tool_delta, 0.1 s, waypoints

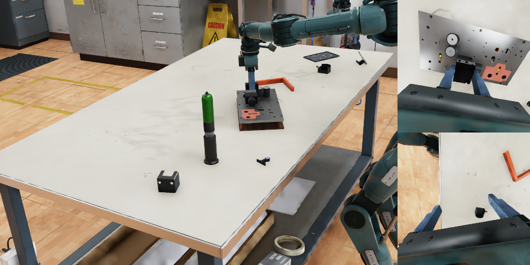R 540 585 2066, -1 100 0, -98 0 20, 110. L 155 667 1836, 1 100 0, -3 0 -100, 39. Base. Camera 776, -3 42 91, 100 7 0

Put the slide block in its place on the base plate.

R500499500500500500500 L500500502500500501463 B500500500
